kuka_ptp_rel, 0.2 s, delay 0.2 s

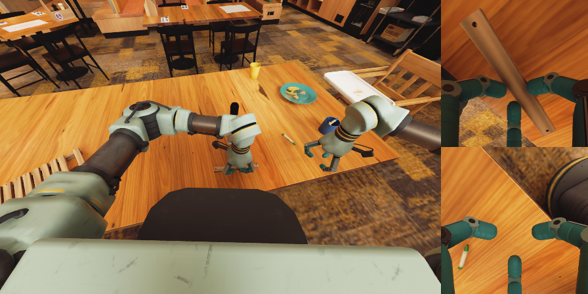R joints 74 71 -82 115 -130 103 73, 406 -381 92, 0 1 -100, -49 87 1, 46, tips 0 -31 133, 27 16 133, -26 16 132. L joints 75 6 -91 106 -141 111 71, 376 -60 61, 0 0 -100, 99 12 0, 25, tips 0 25 133, 16 -10 132, -16 -10 132. Torso joints 330. Base. Camera 99 -2 595, 59 1 -81, 2 -100 0

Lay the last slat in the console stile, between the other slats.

R: PTP_REL {A1 -0.04, A2 0.06, A3 0.01, A4 -0.06, A5 0.06, A6 -0.10, A7 -0.08}
R: GRIP(46.1)
L: PTP_REL {A1 0.48, A2 7.23, A3 -0.97, A4 4.71, A5 0.83, A6 -2.12, A7 -4.58}
L: GRIP(10.3)
